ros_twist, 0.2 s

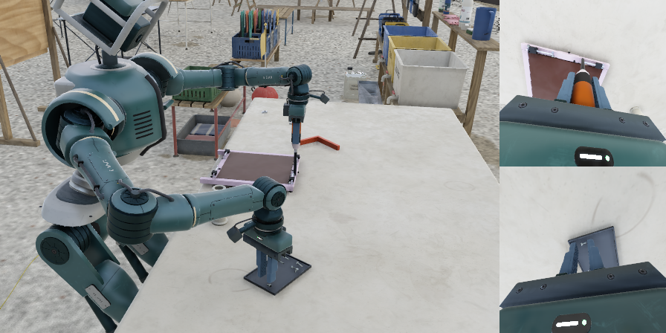R 479 -250 42, 0 0 -100, -80 59 0, 19. L 488 339 157, 0 0 -100, 1 -100 0, 30. Base. Camera 602 -1196 738, -16 90 -41, 98 17 1

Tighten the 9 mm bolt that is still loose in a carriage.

right_twist: {linear: {x: 0.000, y: 0.000, z: 0.000}, angular: {x: 0.00, y: 0.00, z: 0.00}}
right_gripper: {position: 0.019}
left_twist: {linear: {x: 0.000, y: 0.000, z: 0.000}, angular: {x: 0.00, y: 0.00, z: 0.00}}
left_gripper: {position: 0.000}
cmd_vel: {linear: {x: 0.000, y: 0.000}, angular: {z: 0.00}}
